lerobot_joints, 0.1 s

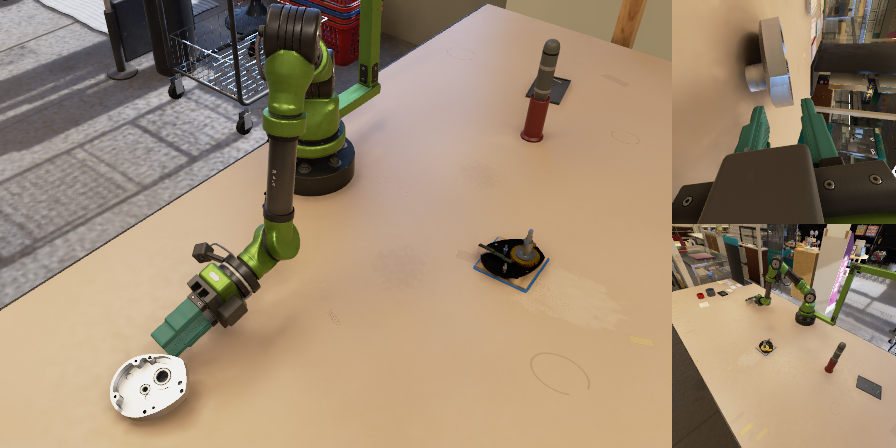R joints 52 46 -6 122 -156 71 58, 156 -488 48, -11 -95 -31, 9 -32 94, 34. Camera 749 -820 841, -48 57 -66, 77 64 0
{"j1.pos": 52.1, "j2.pos": 46.2, "j3.pos": -5.9, "j4.pos": 121.5, "j5.pos": -155.9, "j6.pos": 71.0, "j7.pos": 57.6, "grip.pos": 36}

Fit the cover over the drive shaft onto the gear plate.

{"j1.pos": 50.9, "j2.pos": 48.1, "j3.pos": -9.0, "j4.pos": 118.9, "j5.pos": -156.1, "j6.pos": 68.1, "j7.pos": 60.2, "grip.pos": 36}
